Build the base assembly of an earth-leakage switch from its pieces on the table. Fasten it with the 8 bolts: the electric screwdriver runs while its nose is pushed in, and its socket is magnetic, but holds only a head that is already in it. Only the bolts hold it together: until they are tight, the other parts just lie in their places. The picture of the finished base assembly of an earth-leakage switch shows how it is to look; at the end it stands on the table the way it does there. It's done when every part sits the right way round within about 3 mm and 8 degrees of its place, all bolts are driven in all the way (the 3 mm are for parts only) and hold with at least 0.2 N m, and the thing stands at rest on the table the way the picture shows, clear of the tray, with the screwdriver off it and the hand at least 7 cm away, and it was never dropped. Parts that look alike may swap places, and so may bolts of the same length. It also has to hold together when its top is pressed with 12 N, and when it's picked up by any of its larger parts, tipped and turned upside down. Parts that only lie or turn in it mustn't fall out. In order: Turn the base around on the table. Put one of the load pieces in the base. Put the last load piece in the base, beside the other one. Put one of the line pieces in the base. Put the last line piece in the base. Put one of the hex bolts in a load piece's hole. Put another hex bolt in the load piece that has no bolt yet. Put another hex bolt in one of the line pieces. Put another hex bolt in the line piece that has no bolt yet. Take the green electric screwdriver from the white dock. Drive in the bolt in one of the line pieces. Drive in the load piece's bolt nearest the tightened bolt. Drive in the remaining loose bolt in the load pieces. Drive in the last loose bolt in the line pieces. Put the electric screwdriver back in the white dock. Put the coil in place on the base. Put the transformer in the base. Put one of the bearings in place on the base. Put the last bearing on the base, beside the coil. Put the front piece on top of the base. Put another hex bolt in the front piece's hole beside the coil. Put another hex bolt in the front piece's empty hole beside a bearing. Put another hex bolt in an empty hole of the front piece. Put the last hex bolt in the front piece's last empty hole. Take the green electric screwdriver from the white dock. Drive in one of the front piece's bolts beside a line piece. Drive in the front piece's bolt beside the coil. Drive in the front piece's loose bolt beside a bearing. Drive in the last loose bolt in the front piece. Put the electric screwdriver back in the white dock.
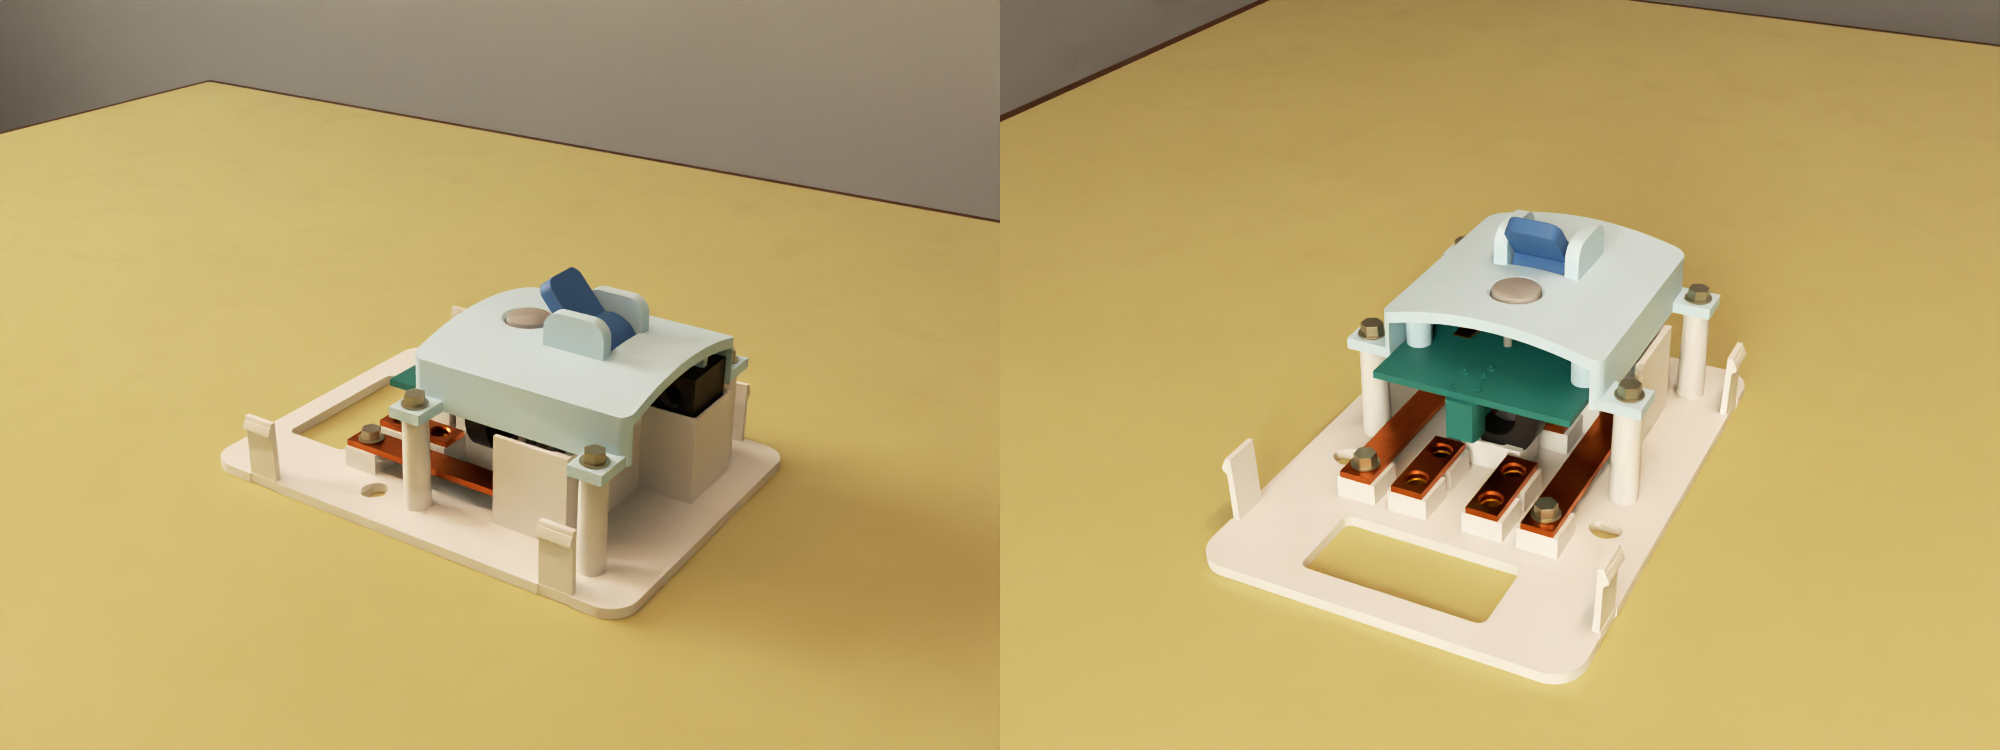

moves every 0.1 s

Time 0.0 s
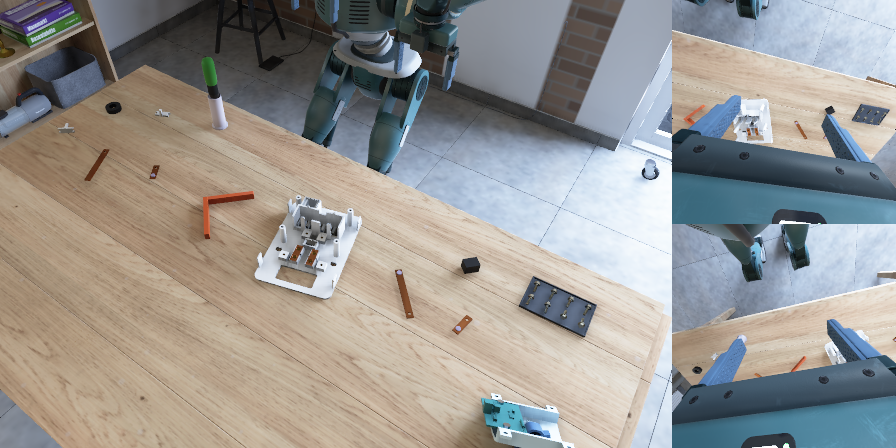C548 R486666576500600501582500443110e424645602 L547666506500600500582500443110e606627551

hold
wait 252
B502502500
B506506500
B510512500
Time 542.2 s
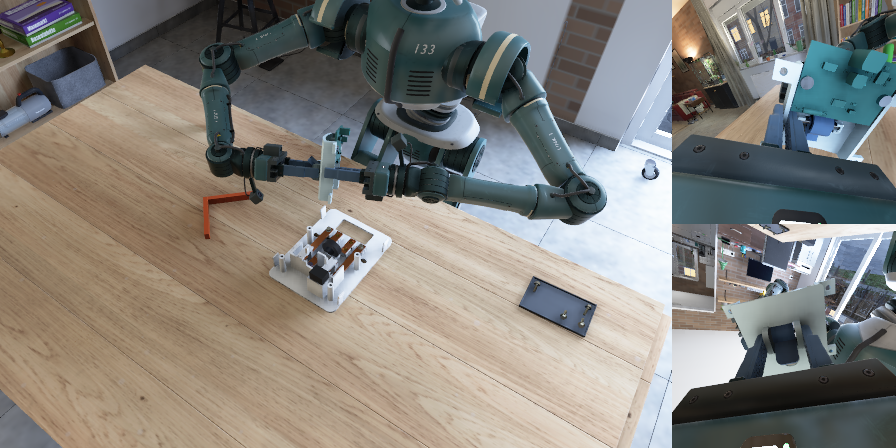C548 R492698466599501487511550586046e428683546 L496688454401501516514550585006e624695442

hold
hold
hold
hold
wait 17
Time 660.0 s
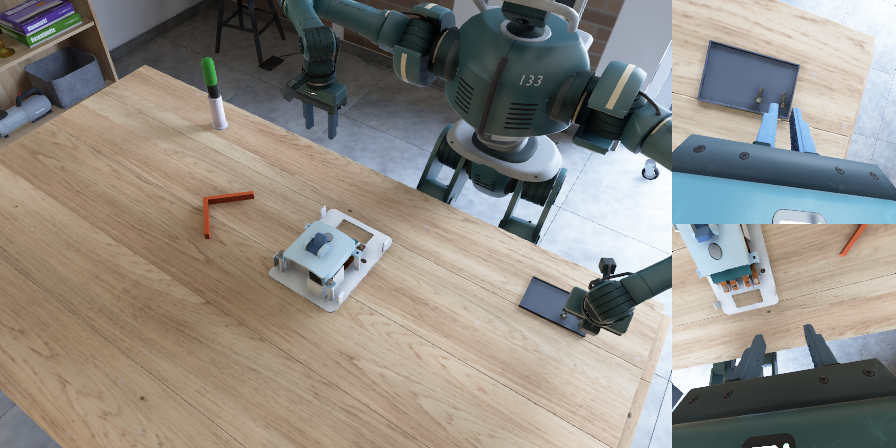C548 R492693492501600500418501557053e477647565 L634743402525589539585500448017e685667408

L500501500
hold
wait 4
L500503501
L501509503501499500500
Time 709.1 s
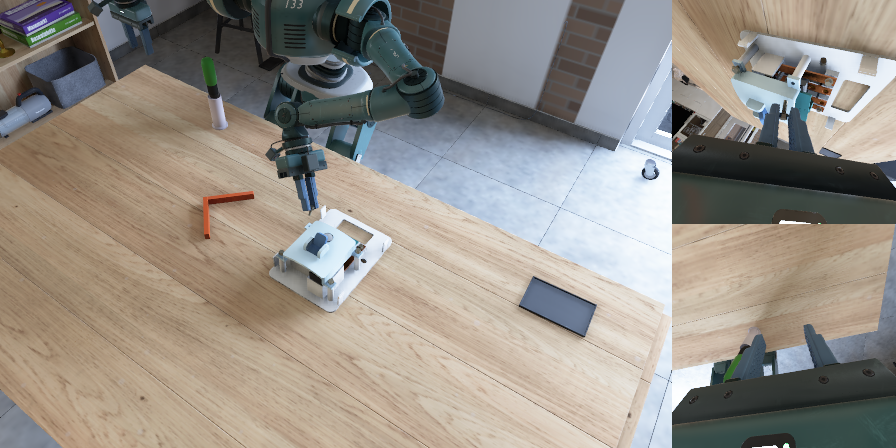C548 R369692578501600500418501558053e354649651 L486728464520572434574533559013e544662485

L498516497495497504500
L499511499
L500507500
L501503500
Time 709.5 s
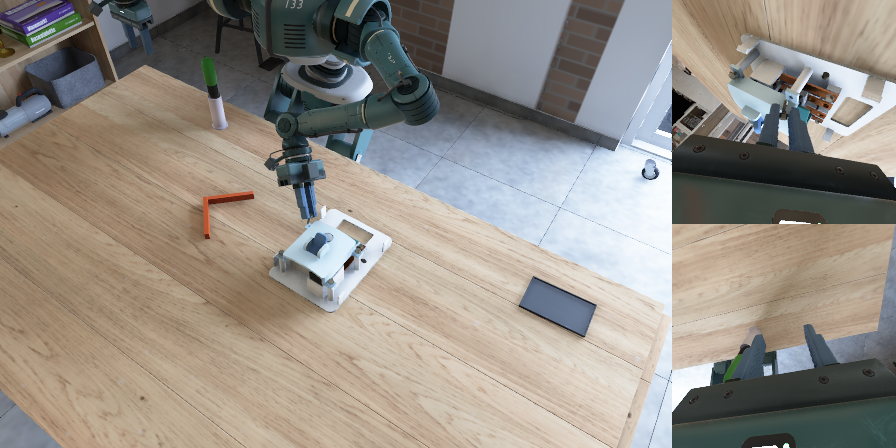C548 R369692578501600500418501558053e354649651 L486734463520570431571538559013e542665484

hold
hold
L500500500
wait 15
L500502500
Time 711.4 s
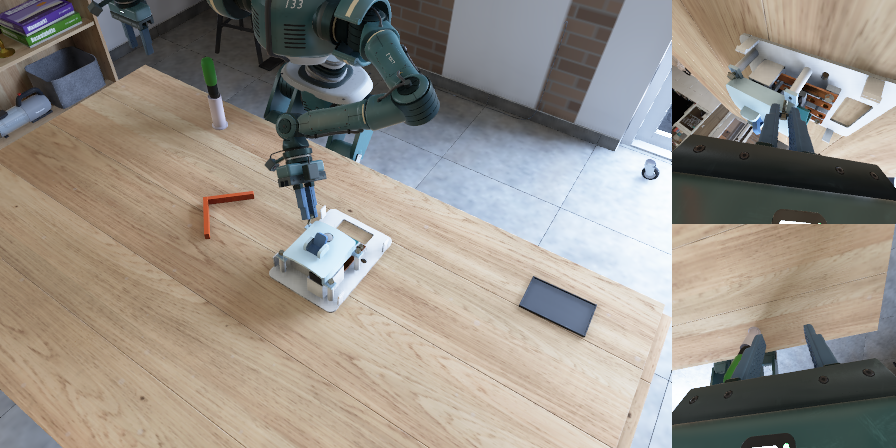C548 R369692578501600500418501558053e354649651 L486734463520570432571538559013e542665484

L501503499
L501504499501499500500
L501504500
L501504501501500500500
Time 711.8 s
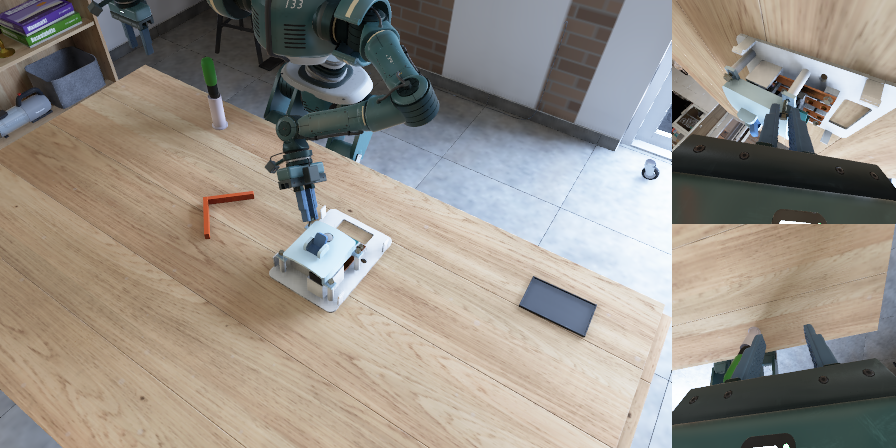C548 R369692578501600500418501558053e354649651 L486735463520571432571537560013e542665484

L502503501502500499500
L501502501503500497500
L500501500505500494500
L499501499509500489500
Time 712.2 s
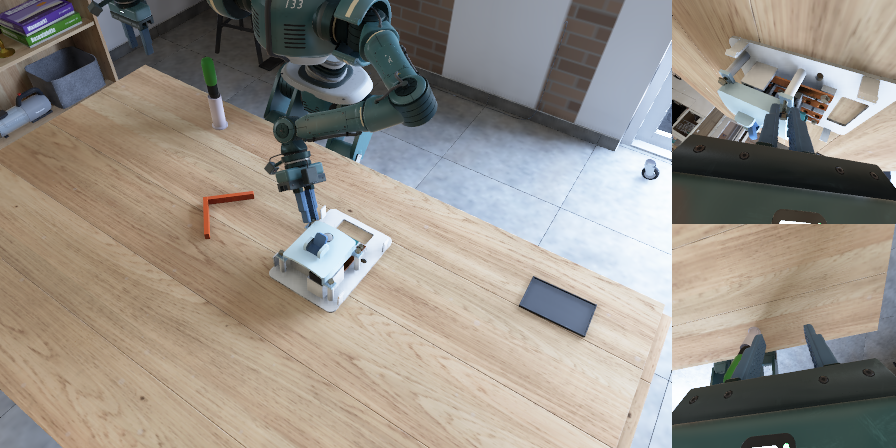C548 R368692578501600500418501558053e354649651 L486736463525573437573529562013e541665484

L499501499511500486500
L499501499512500486500
L499500499510500488500
L498500499508500491500e484495497
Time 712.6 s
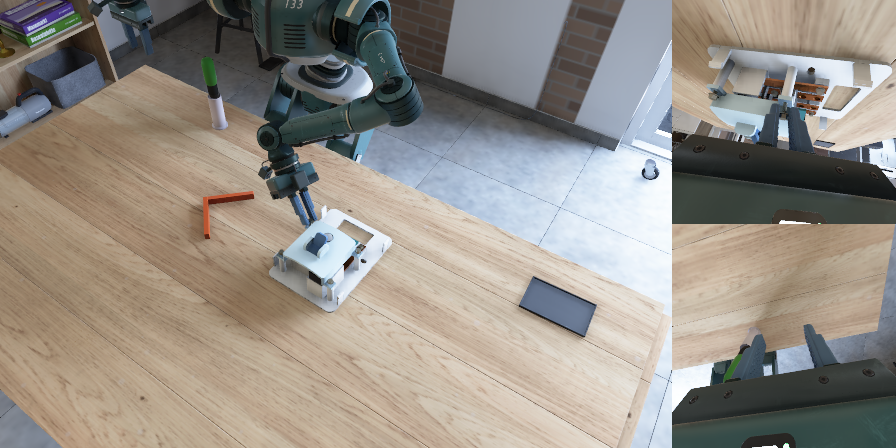C548 R368693578501600500418501558053e354649651 L486736462539576449576504565013e533664482

Re500498500 L498499499505500494500
Le494498499
Re500504500 L499501499
L499499499e498497500
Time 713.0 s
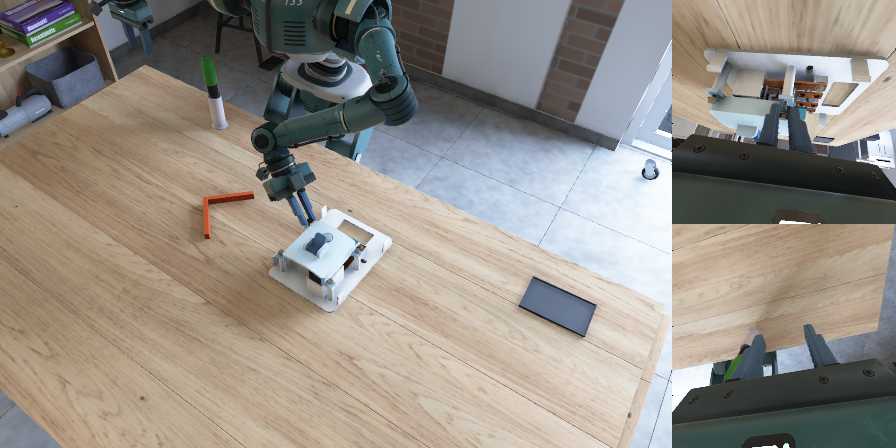C548 R369693578501600500418501558053e354648651 L485737462542577452576500565013e530663482

hold
hold
hold
hold
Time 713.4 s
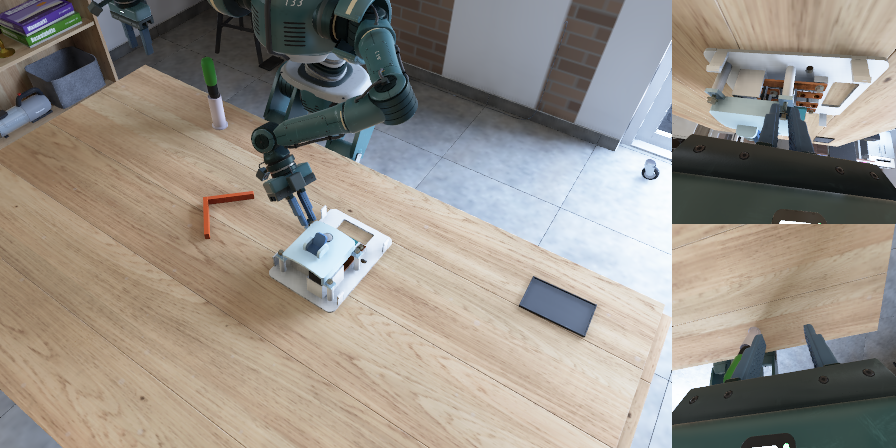C548 R369692578501600500418501558053e354648651 L485736462542577451576500565013e530663482

hold
hold
hold
hold
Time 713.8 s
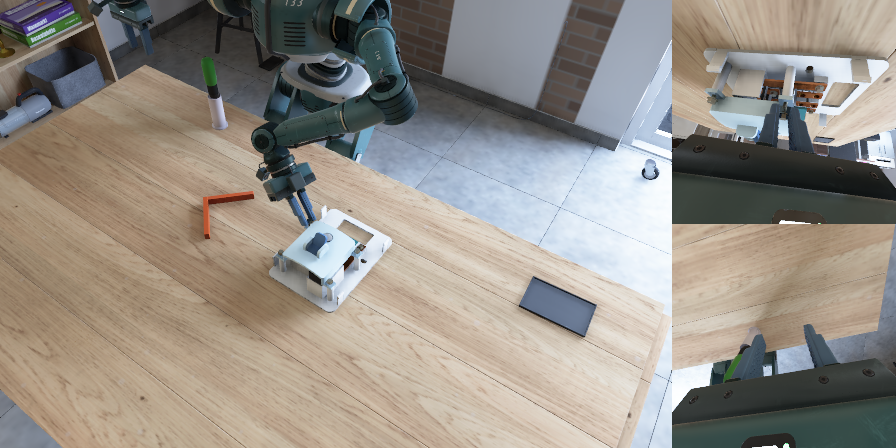C548 R369692578501600500418501558053e354648651 L485736462542577451576500565013e530663482

hold
hold
hold
hold
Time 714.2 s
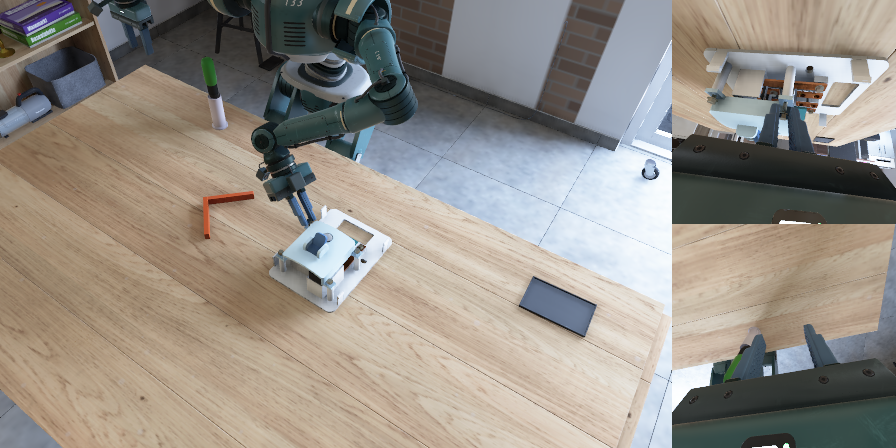C548 R369692578501600500418501558053e354648651 L485736462542577451576500565013e530663482

hold
hold
hold
hold
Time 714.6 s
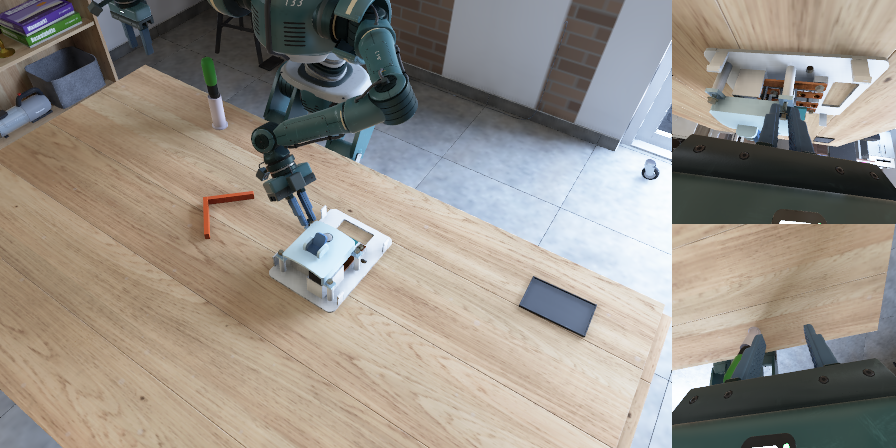C548 R369692578501600500418501558053e354648651 L485736462542577451576500565013e530663482

hold
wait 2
L500501500
L500502500
L500503500
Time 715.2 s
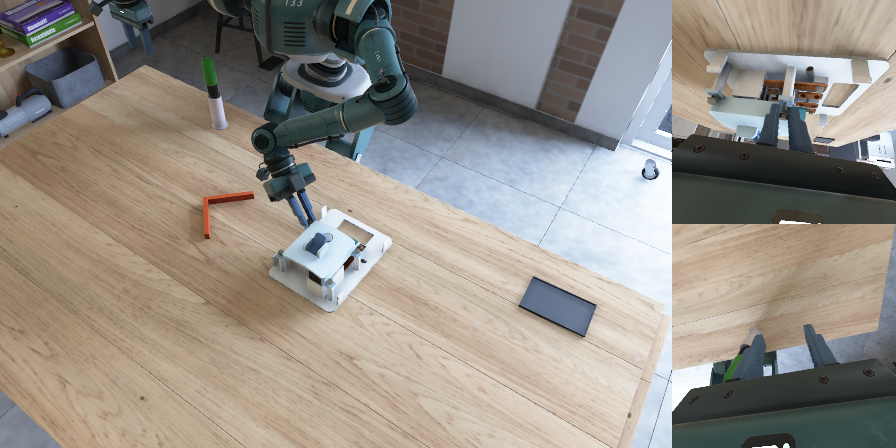C548 R369692578501600500418501558053e354648651 L485737462542577451576500565013e530663482

L500504500
hold
L500502500
hold
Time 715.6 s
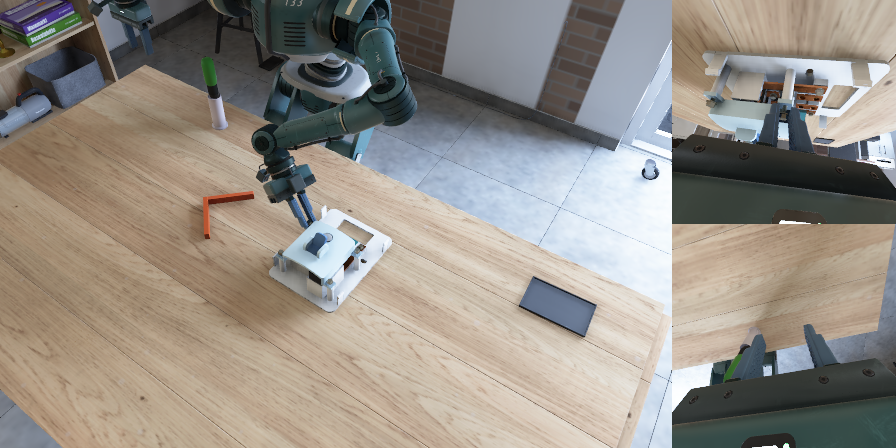C548 R369692578501600500418501558053e354648651 L485738462542577451576500565013e530663482

hold
hold
L500500500500501500515
L500500500500501500506
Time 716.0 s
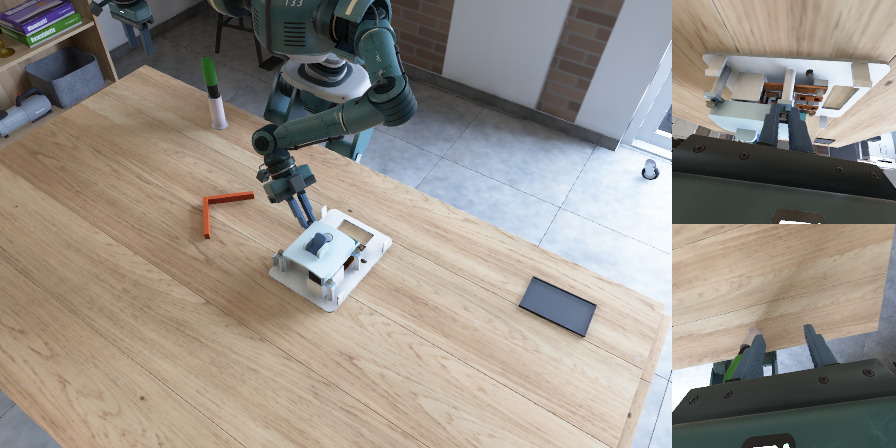C548 R369692578501600500418501558053e354648651 L485738462542577451576500564018e530663482

hold
hold
hold
L500499501
L499498501
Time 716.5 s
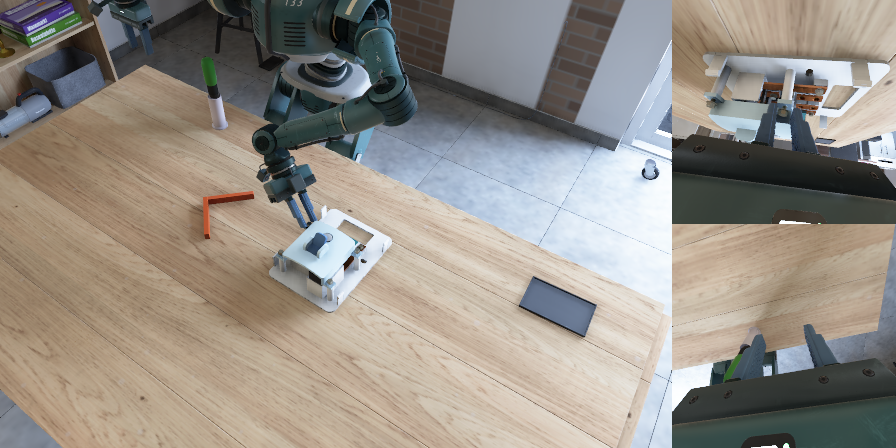C548 R369692578501600500418501558053e354648651 L485738462541577451577500564019e530663482

L498495502
L497491504
L496486506
L493481507
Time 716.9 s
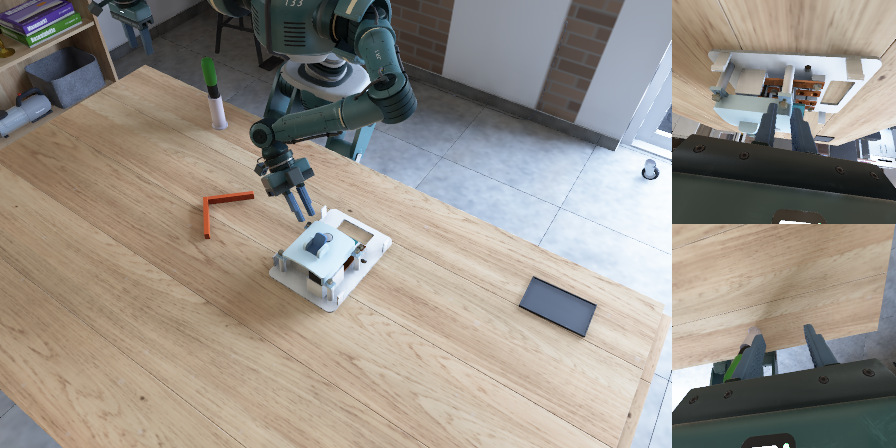C548 R369692578501600500418501558053e354648651 L484733464541577451577500564019e530662482

L493481507
L495486506
L497492503
L499497501
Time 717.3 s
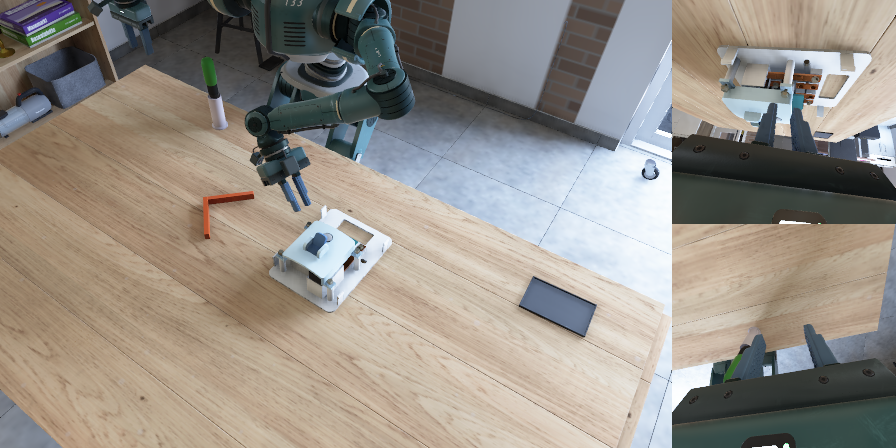C548 R369692578501600500418501558053e354648651 L482728466541577451577500564019e529659482

hold
hold
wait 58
L500500500500500500529
L499498503500498500500
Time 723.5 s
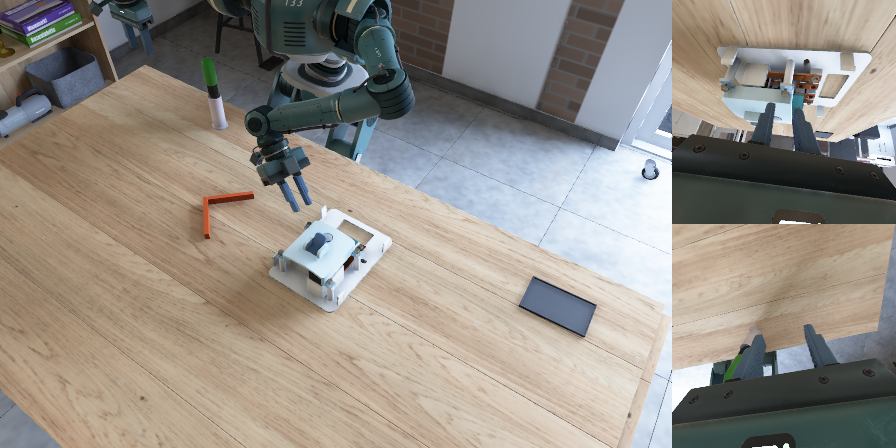C548 R369692578501600500418501558053e354648651 L482728466542577451576500565029e529659482

L497496506500497502500
L493491512500494505500
L489486518499490507500e492487501
L484480526499486510500e485478502
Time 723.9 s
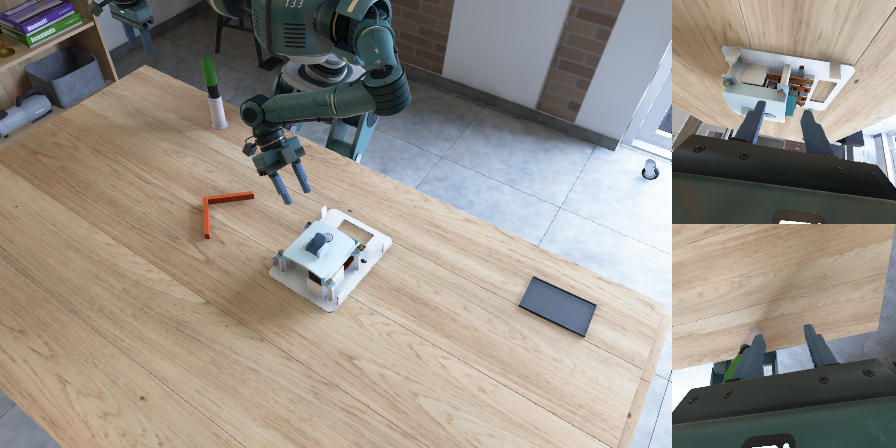C548 R369693578501600500418501558053e354649651 L478723472541579455568506573048e526657482

L480476533499482512500e482474503
L477475538500479514500e479470505
L476477540500478514500e479474506
L475477541500476514500
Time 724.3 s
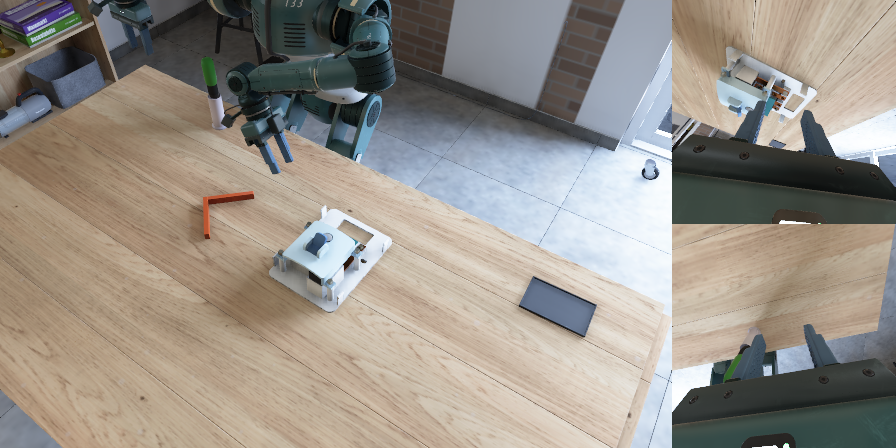C548 R368693578501600500418501558053e354649651 L468713488536587466541518589048e518646483

L475479542501475513500
L475481543501474513500
L474483544501474512500
L473484545502473511500e476488508
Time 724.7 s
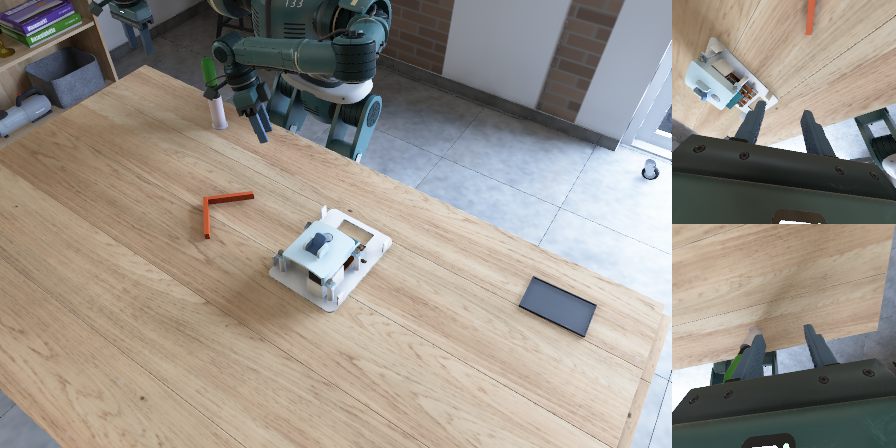C548 R369692578501600500418501558053e354649651 L458705507530593479501522598048e509642485

L473485545503472510500
L473486545503472510500
L473487545503472509500
L472488545503471508500
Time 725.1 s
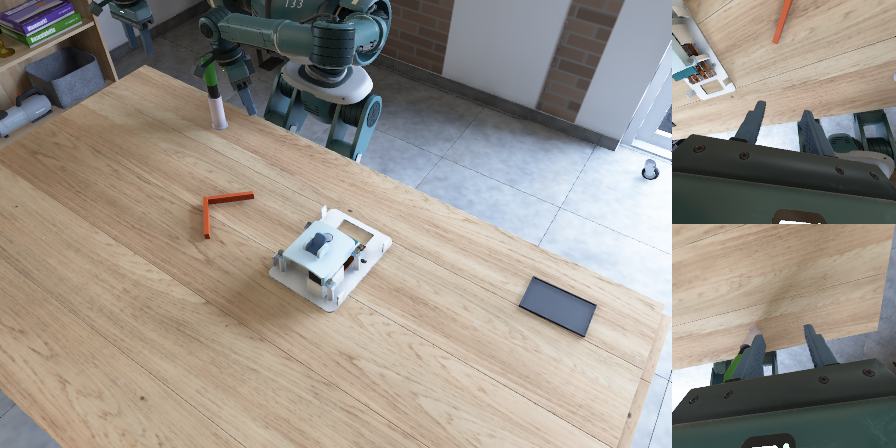C548 R369692578501600500418501558053e354649651 L446699526522597493459516590048e499637489

L472489545504471507500
L472489545505471506500
L472489545506471505500e477488516
L472490545506471504500
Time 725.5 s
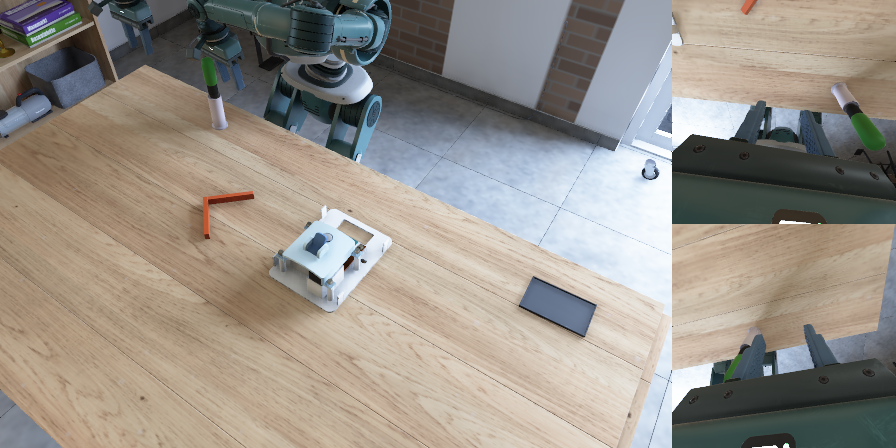C548 R368692578501600500418501558053e354649651 L434694545514599508425505566048e488632496

L472492544506471503500
L473495544507471502500
L472497544508471501500
L473500544508472500500
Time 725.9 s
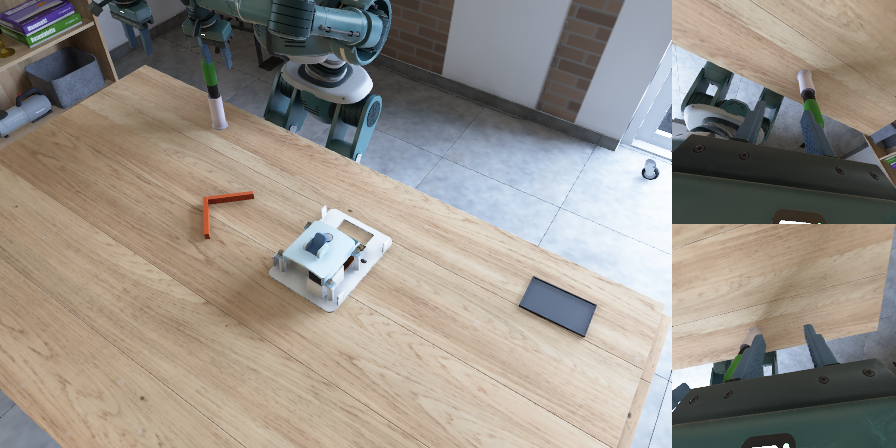C548 R369692578501600500418501558053e354649651 L422692564506597522404499529048e478629504

L474502543508473499500
L477504538508476499500
L480505531507480499500
L486505522505485499500
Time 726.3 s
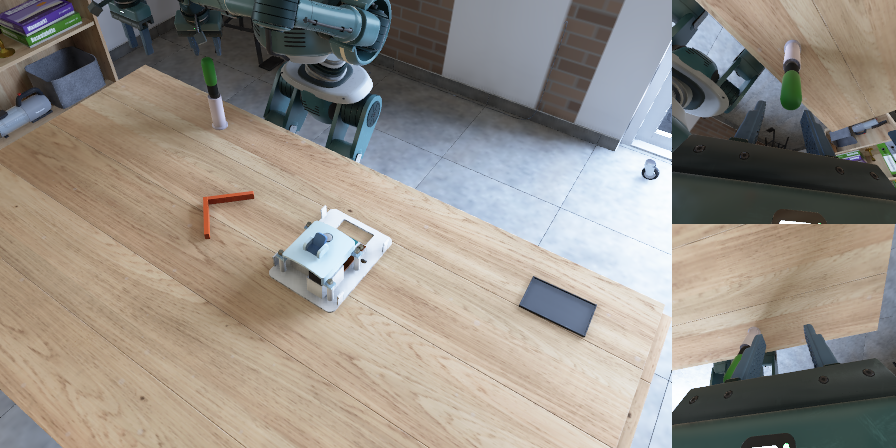C548 R369692578501600500418501558053e354649651 L413694579499595533400500497048e470629511

L492504514503491500500
L496502507502495500500
hold
hold
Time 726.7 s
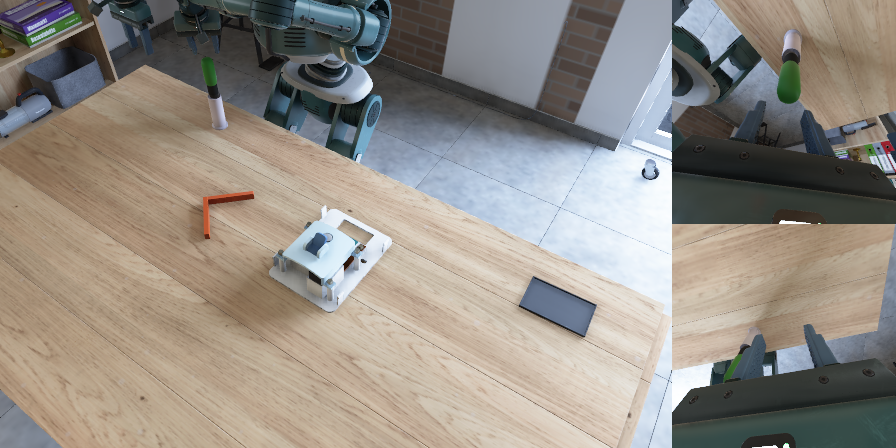C548 R369692578501600500418501558053e354649651 L411695581497594535401500490048e468629513

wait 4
L500501500
L500504500
L500509500
L499514500
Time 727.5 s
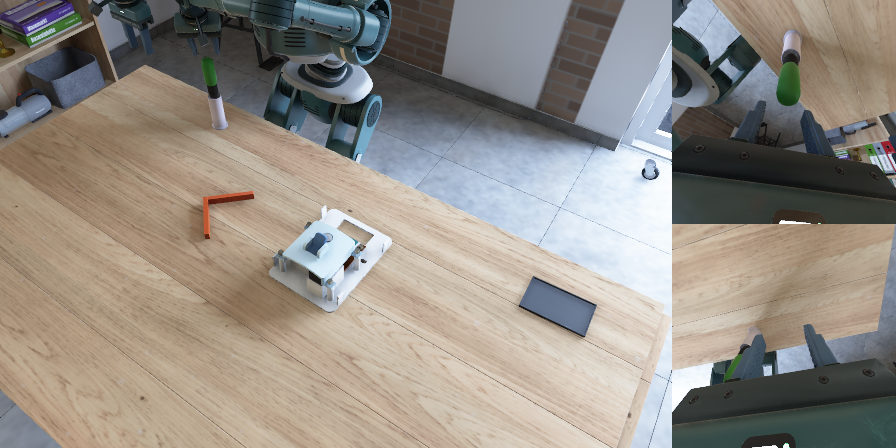C548 R369692578501600500418501558053e354649651 L411696581497594535400500490048e467629513

L499520500
L500526500
L501528499
L501528499
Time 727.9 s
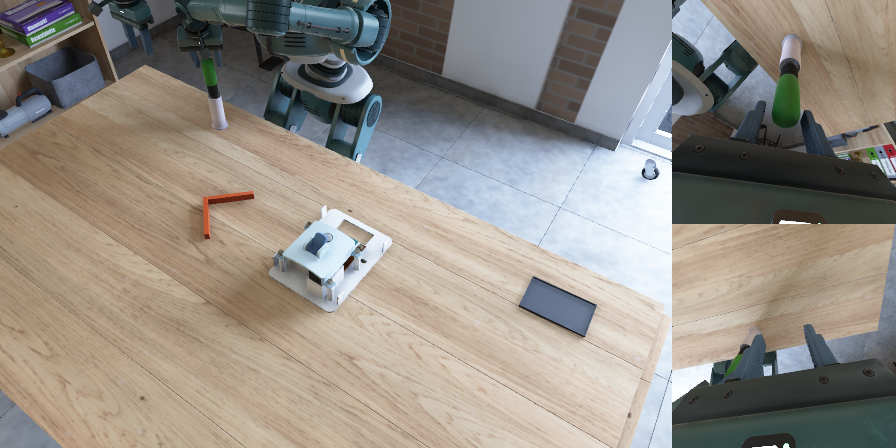C548 R368692578501600500418501558053e354649651 L411707581497594535400500490048e465633513

L500525499
L500521500
L500514500500501500500
L500509500
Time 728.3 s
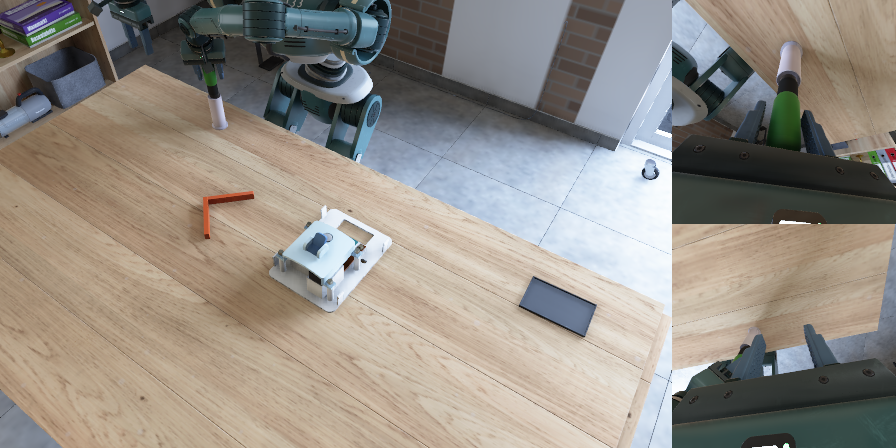C548 R368692578501600500418501558053e354649651 L411715581497594535400501491048e463637513

L500504500
hold
L500500500
L500500500500500500460
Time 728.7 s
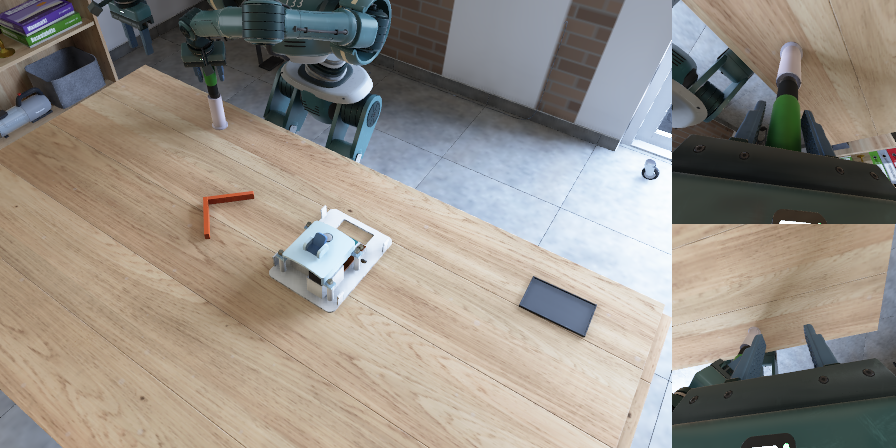C548 R369692578501600500418501558053e354649651 L411717581497594535400500491048e463638513

L500500500500500500460
L500500500500500500460
L500500500500500500464
hold
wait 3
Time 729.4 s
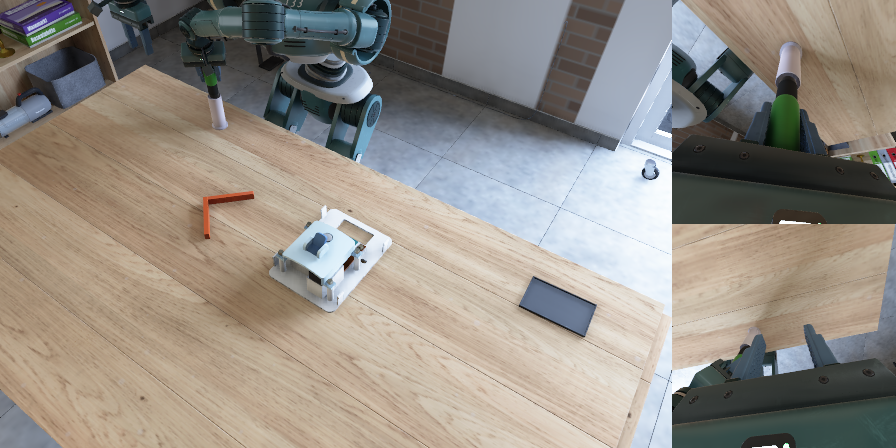C548 R368692578501600500418501558053e354649651 L411717581497594535400500491034e463638513

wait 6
L500497500
L500494500
L500487500
L500480500
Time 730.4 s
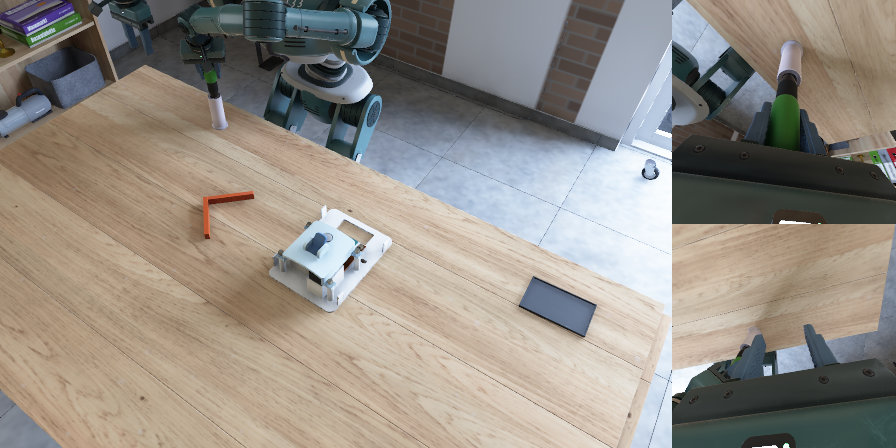C548 R368692578501600500418501558053e354649651 L411713581497594535400501491034e463637513

L499471500
L500465499
L500460499
L502459497500499500500
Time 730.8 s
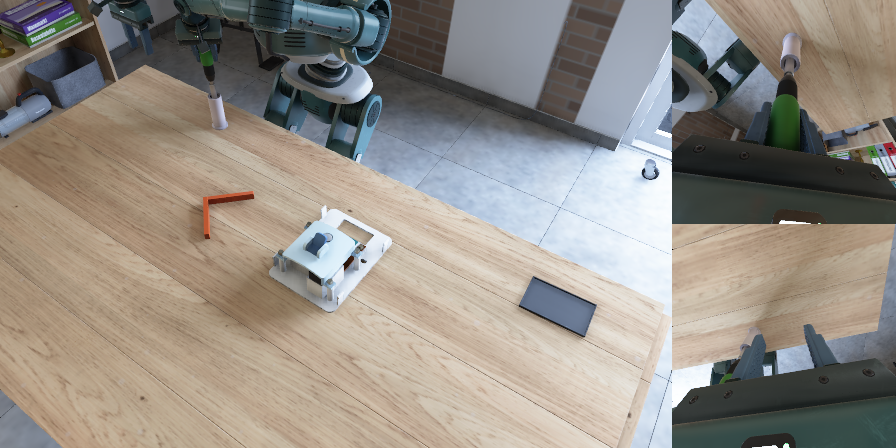C548 R368692578501600500418501558053e354649651 L411698581497594535400500491034e467631513

L505462492500497500500
L510468485499495499500
L517476475498493498500
L522482469498492498500
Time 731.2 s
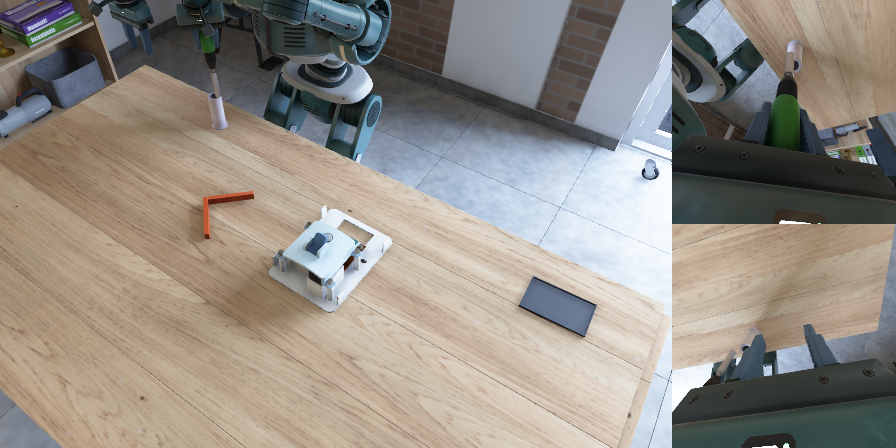C548 R368693578501600500418501558053e354649651 L416686573495594533402501483034e475624510

L526488464498490499500
L529493459498489499500
L530495457498488499500
L530496457498488499500
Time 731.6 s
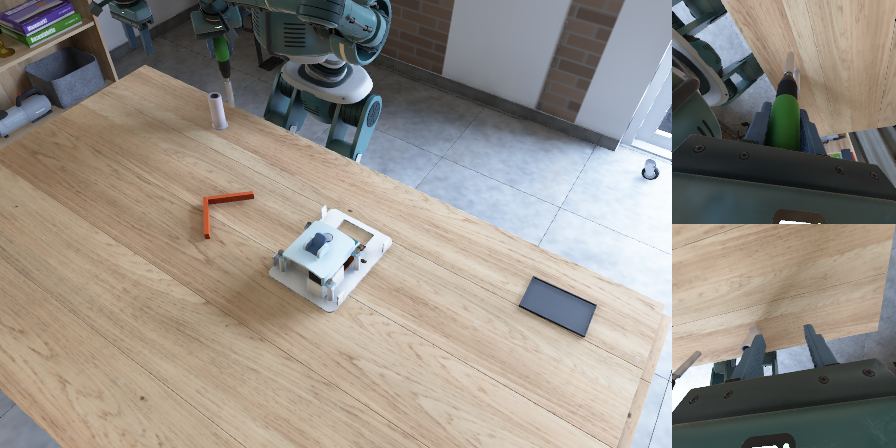C548 R368692578501600500418501558053e354649651 L429683556491595530406501466034e493621500

L530497457498488499500
L530498457498488499500
L531499457498488499500
L531500458498488499500
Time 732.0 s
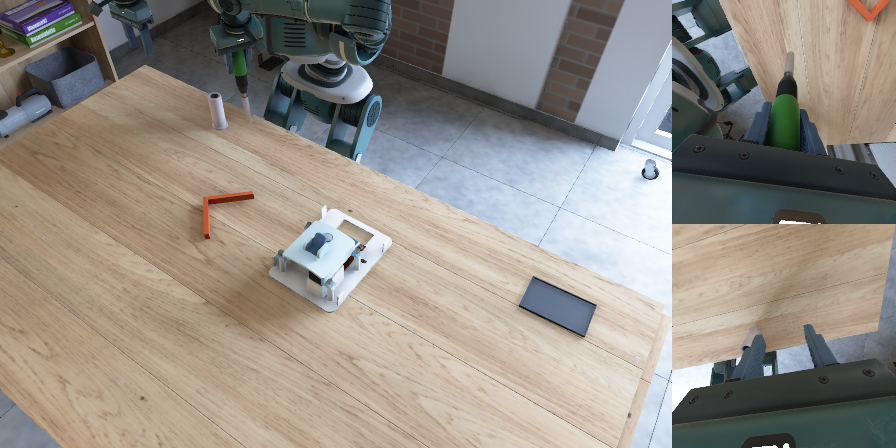C548 R368692578501600500418501558053e354649651 L442682538487596525413501450034e515622494

L531500457499488500500
L530500457499487500500
L530501457499487500500
L530500457499488499500
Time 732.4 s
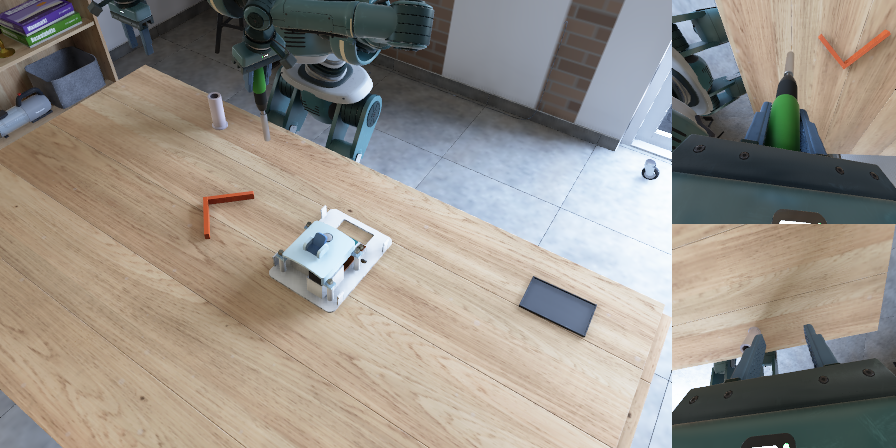C548 R369692578501600500418501558053e354649651 L455683520482596522424500435034e536628492

L530500457499488500500
L530501458499488500500
L530501457499488500500
L530501457499488500500
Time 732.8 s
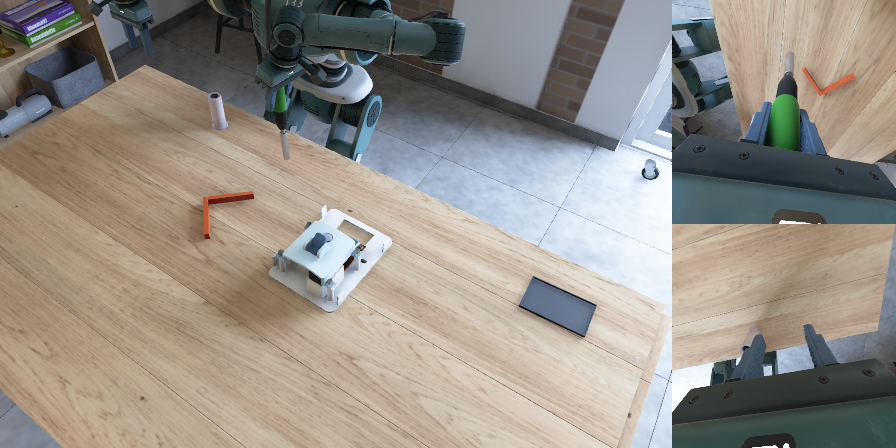C548 R369692578501600500418501558053e354649651 L468683503478596517437500423034e553637494

L530501456499487501500
L530502457499487501500
L530502457500488500500
L530502456500488500500e519514510
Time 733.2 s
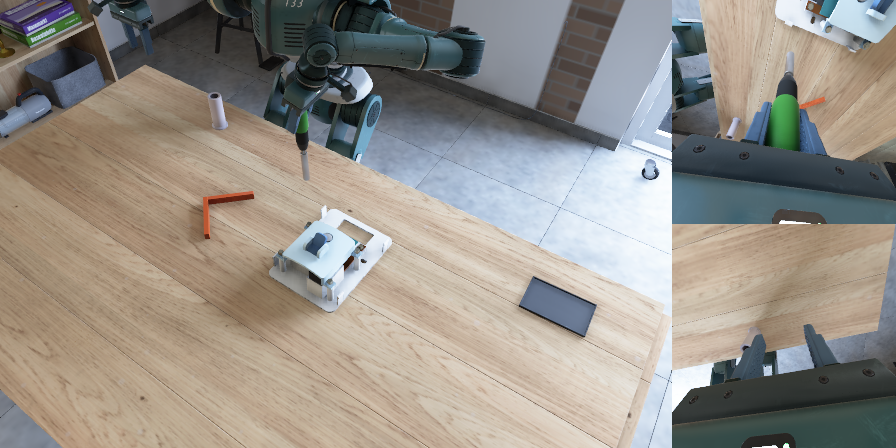C548 R369692578501600500418501558053e354649651 L481684485474596513451499413034e564647498

L530503456500488501500
L530503456499488501500
L530504457500488501500
L530505457500487501500
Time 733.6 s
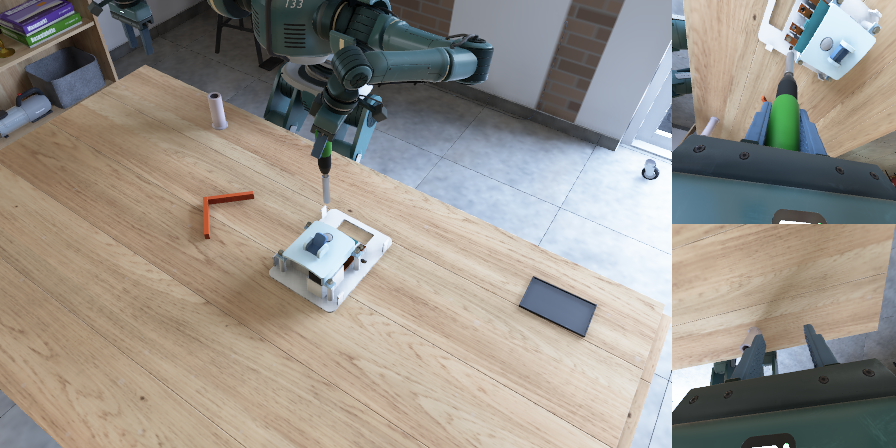C548 R369692578501600500418501558053e354649651 L494686467470595509468499405034e570652502

L530506457500487501500
L529507458500488502500
L527509460500489502500
L524510464500490501500
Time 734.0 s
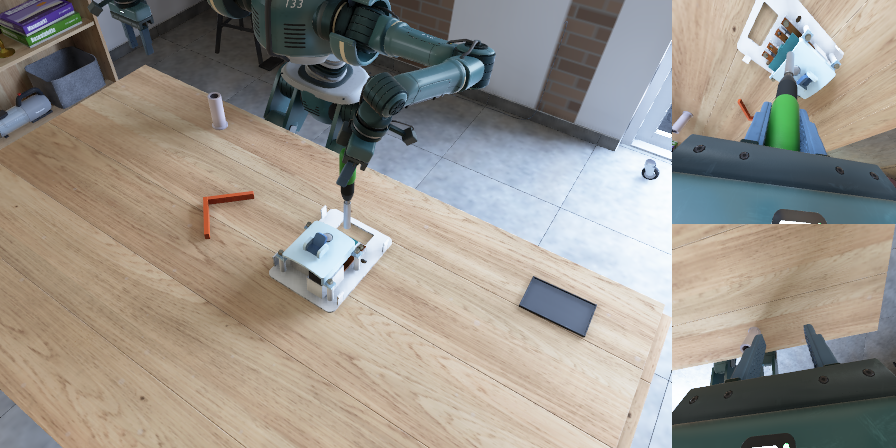C548 R369692578501600500418501558053e354649651 L506690450466594504485499401034e572656503

L519509472500492501500e499498499
L513507480500495501500
L507505489500497500500
L503504495
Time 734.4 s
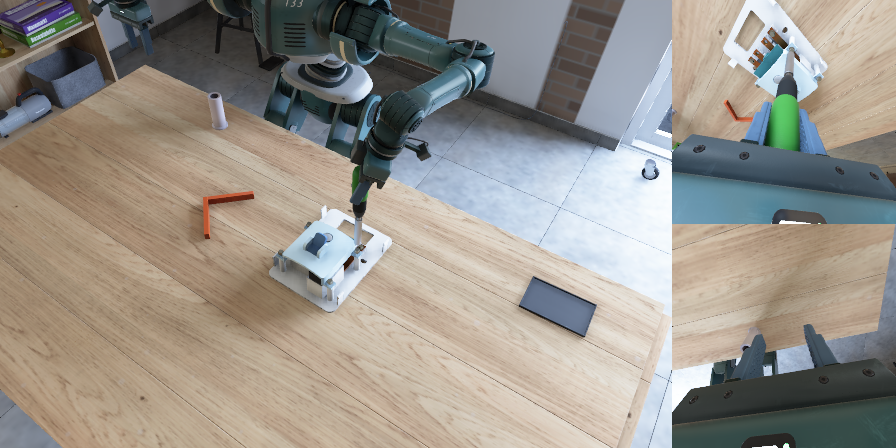C548 R369692578501600500418501558053e354649651 L511693443465594502491499400034e572656502

hold
hold
L500499500
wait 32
L500500500
L500502500
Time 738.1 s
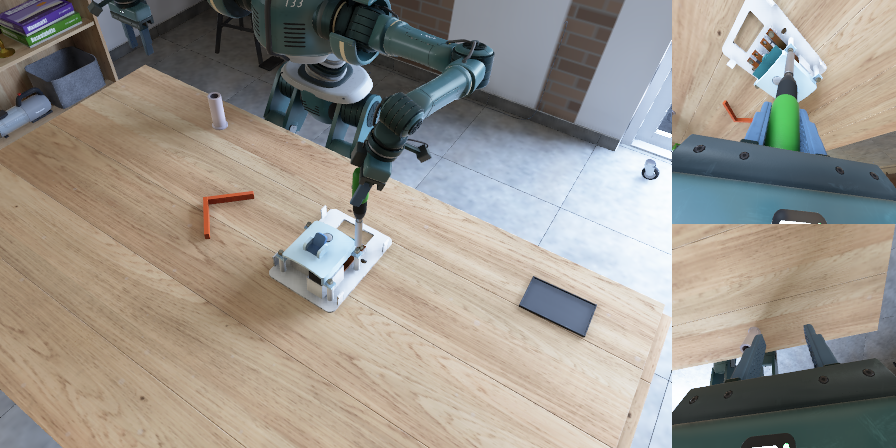C548 R369692578501600500418501558053e354649651 L511694442466594502491499400034e572656502

L500506501
L500509501
L499511501
L499509500
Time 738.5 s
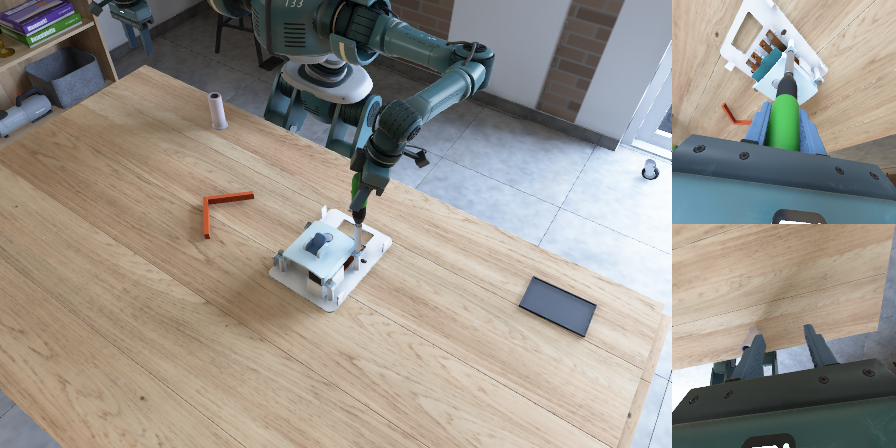C548 R369692578501600500418501558053e354649651 L511698443466594502491499400034e572657503

L500506500
L500503500
L501504500
L500502500
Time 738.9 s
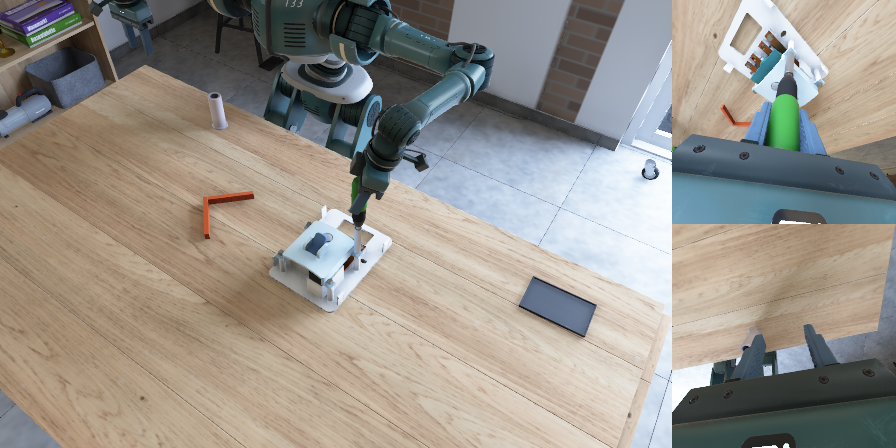C548 R369692578501600500418501558053e354649651 L511700443466594502491499400034e572657503

L500501500
hold
L500501500
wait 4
L500501500
L500502500
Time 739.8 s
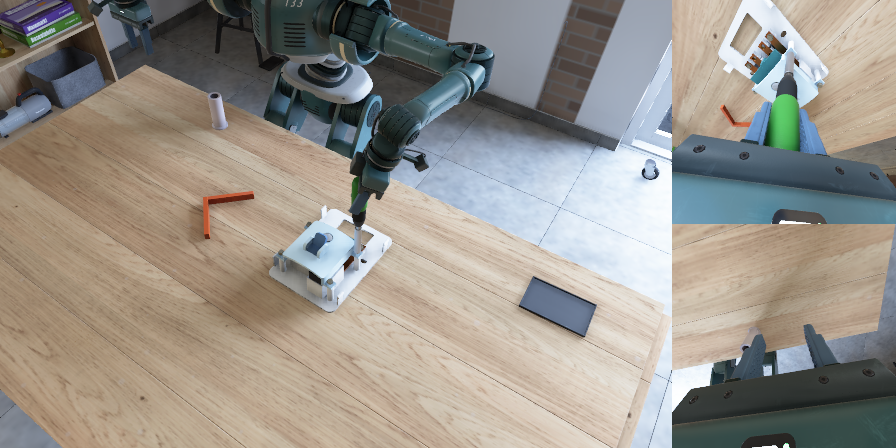C548 R369692578501600500418501558053e354649651 L511700443466594502491499400034e572657503

L500505500
L500507500
L500508500
L500508500500500501500
